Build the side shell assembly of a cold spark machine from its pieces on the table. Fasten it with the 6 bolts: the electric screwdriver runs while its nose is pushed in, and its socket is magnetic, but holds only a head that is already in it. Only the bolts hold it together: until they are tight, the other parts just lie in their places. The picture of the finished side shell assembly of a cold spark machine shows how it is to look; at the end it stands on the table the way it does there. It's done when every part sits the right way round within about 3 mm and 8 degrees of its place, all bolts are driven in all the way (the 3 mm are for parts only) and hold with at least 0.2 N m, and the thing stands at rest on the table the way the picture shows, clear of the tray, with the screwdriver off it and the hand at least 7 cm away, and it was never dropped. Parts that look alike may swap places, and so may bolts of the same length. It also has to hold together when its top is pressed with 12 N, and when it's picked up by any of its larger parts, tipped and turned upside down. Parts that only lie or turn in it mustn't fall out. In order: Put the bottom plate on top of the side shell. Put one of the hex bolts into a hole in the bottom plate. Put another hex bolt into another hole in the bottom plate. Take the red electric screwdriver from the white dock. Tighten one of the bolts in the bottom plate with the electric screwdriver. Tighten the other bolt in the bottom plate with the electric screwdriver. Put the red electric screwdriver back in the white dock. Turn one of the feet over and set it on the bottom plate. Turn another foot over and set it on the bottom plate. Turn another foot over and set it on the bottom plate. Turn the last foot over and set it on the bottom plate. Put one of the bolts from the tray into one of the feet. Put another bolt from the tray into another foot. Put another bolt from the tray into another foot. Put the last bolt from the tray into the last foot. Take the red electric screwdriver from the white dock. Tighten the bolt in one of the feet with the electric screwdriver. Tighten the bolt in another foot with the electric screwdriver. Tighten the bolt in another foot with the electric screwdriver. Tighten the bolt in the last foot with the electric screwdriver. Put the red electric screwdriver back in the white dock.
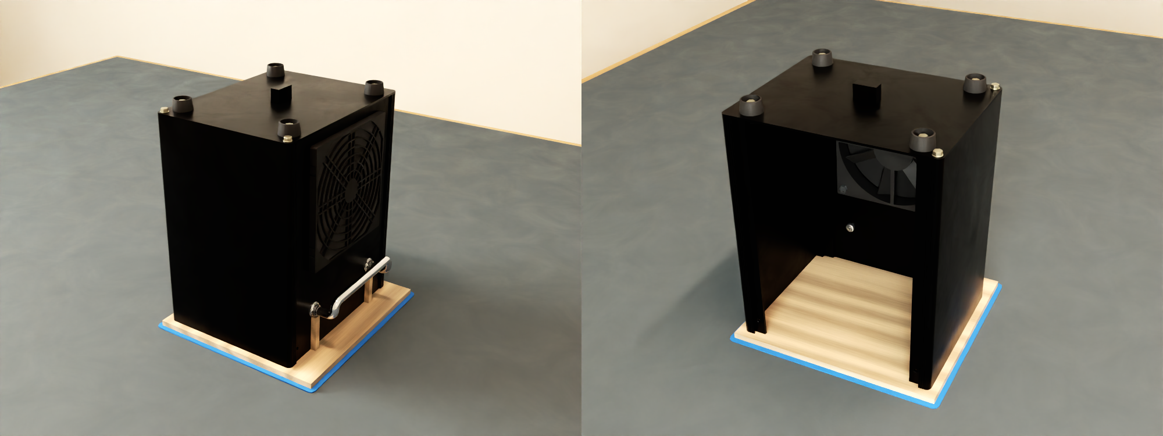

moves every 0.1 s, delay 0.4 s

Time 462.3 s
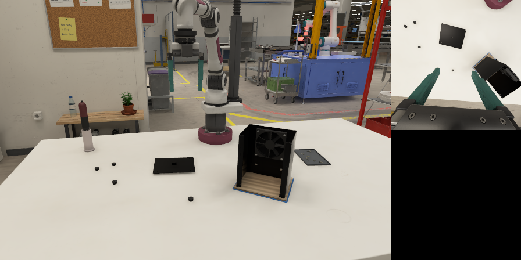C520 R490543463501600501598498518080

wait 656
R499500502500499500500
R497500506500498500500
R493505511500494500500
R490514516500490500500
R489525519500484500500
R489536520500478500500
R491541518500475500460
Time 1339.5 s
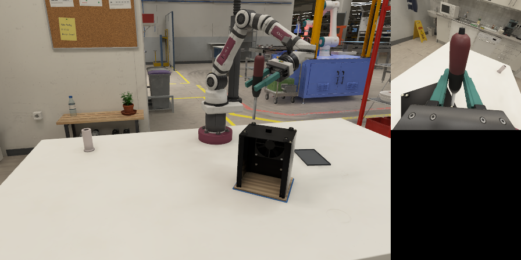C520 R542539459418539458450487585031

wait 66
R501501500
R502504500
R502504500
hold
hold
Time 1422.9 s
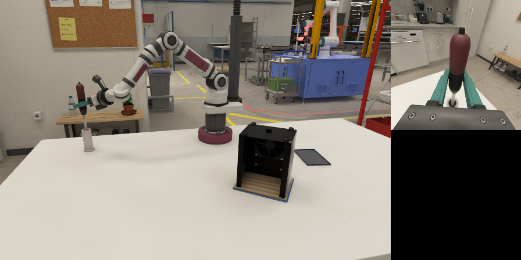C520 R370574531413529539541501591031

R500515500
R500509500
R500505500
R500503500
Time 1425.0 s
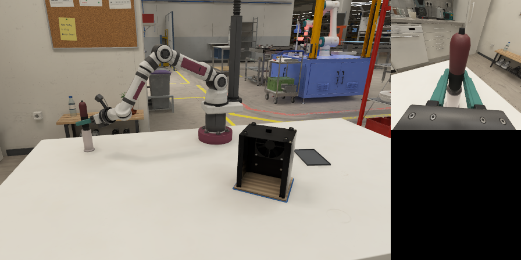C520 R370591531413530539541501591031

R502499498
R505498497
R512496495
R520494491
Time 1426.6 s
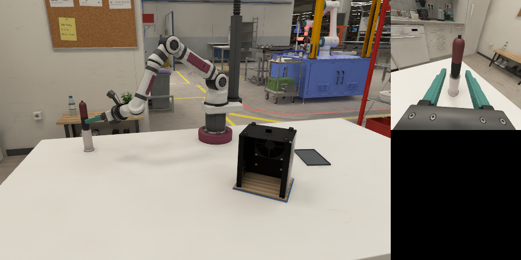C520 R384585524413530539541501591048

hold
hold
hold
hold
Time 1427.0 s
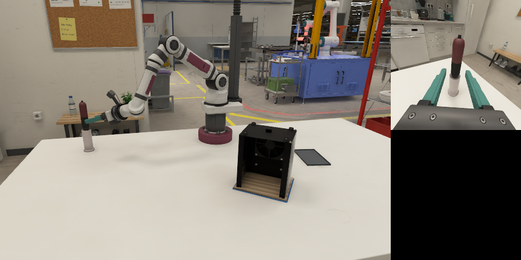C520 R384585524413530539541501591048

hold
hold
hold
hold
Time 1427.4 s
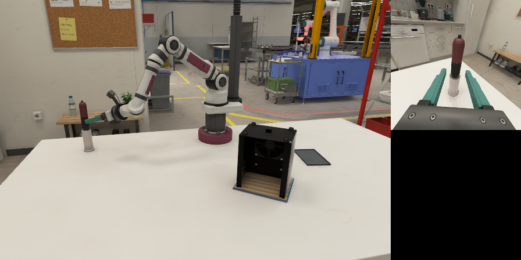C520 R384585524413530539541501591048

done
